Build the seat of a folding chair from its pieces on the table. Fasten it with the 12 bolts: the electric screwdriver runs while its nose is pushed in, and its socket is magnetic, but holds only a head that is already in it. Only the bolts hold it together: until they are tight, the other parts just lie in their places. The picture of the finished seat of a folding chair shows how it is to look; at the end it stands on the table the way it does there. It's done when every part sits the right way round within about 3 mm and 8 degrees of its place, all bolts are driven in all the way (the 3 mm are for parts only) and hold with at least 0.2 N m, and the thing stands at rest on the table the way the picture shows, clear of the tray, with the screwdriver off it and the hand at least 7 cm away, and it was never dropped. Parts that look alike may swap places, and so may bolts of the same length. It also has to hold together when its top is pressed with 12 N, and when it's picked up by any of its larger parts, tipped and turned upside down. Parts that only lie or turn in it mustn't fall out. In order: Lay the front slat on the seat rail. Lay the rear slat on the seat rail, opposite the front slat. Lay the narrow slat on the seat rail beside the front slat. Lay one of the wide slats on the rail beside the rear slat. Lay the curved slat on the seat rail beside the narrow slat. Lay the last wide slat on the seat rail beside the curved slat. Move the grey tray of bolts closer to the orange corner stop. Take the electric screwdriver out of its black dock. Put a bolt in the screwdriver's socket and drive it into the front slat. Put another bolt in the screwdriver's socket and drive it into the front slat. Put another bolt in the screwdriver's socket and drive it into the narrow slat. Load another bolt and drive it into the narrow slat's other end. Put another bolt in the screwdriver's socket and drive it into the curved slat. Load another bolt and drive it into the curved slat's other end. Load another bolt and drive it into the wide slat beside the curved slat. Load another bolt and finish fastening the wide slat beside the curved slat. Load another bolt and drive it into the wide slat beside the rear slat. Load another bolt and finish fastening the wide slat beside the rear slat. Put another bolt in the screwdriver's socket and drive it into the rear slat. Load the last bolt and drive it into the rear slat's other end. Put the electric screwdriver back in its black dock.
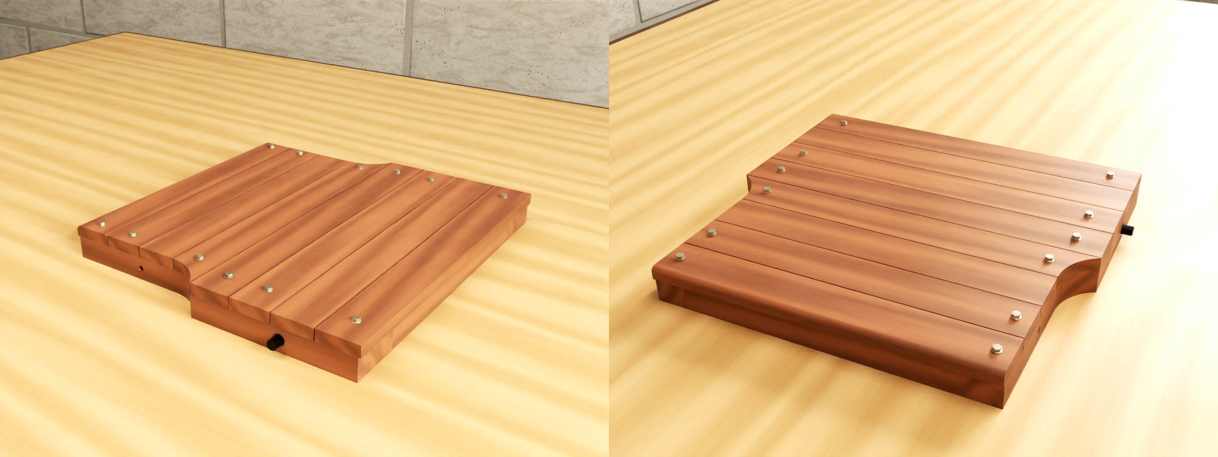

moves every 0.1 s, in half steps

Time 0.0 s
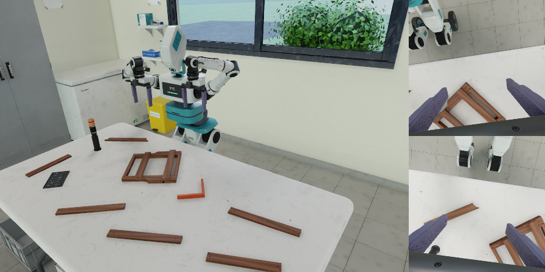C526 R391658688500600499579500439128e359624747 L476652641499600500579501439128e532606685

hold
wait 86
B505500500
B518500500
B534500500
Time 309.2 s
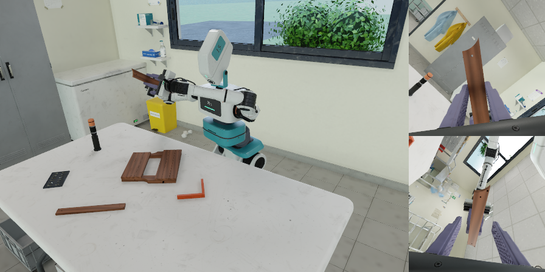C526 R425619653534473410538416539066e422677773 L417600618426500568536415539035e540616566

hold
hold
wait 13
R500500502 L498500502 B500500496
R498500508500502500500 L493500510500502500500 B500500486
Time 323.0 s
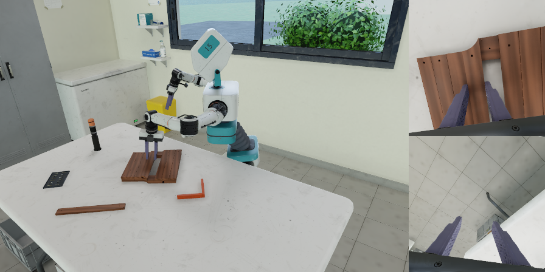C526 R420690756465594504488500401066e479657812 L410716613486599501599514499035e473643560

L500500500
L500500500498500500514
L500500500498500500509
hold
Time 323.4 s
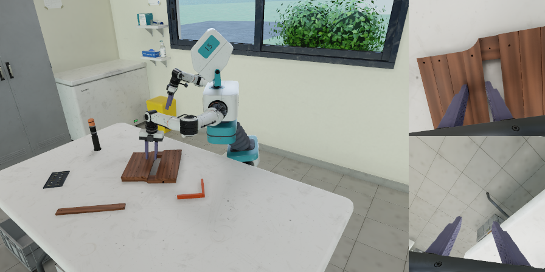C526 R420690756465594504488500401066e479657812 L410716613486599500599514498048e472643560

hold
hold
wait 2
L500492500
L500480498500500498522
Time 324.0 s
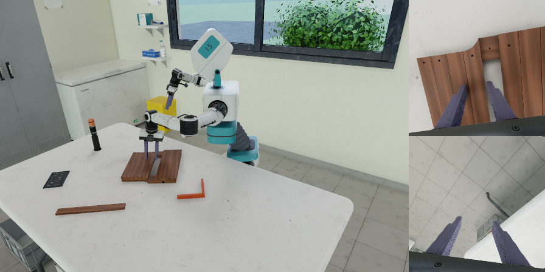C526 R420690756465594504488500401066e479657812 L410715613486599500599514498044e472643560

L498458492502500496500
L499438484500500492500
L499420474501500486500
L500414470501500484500
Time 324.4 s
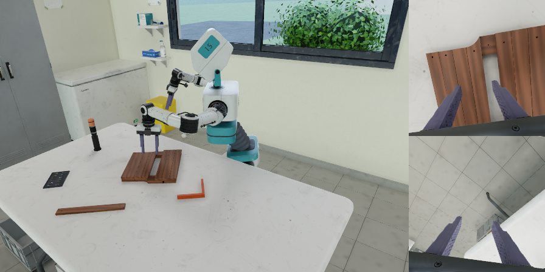C526 R420690756465594504488500401066e479657812 L410702609492600501600508498066e473640561

L501430474501500486500
L501456484e495478510
L500480492498500496500
L500494498
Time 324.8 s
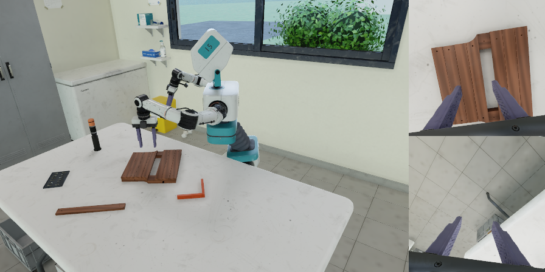C526 R420690756465594504488500401066e479657812 L410691605499600502600501498066e472636562

hold
hold
hold
hold
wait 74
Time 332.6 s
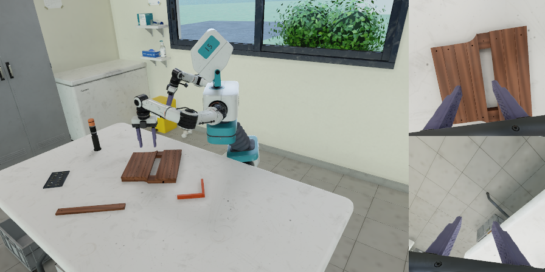C526 R420690756465594504488500401066e479657812 L410692605499600501600501498066e471636563

L500500496500494500500
L501502490500488500500
L501504482502476500500
L499504474502462500500
